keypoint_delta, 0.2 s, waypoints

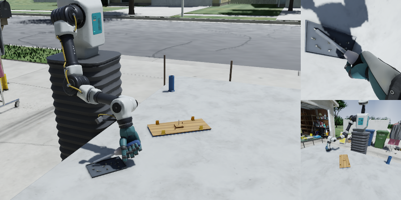R -90 648 1029, 20 51 -84, 11 84 53, 0, tips 36 63 103, 20 35 71, 6 34 70, -9 31 65, -22 30 64. Base. Camera 692, 0 35 94, 100 1 0

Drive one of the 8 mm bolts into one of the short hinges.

R500500498500502501500502501t499502499i500510484m500511490r499513489l500509481 B494511499
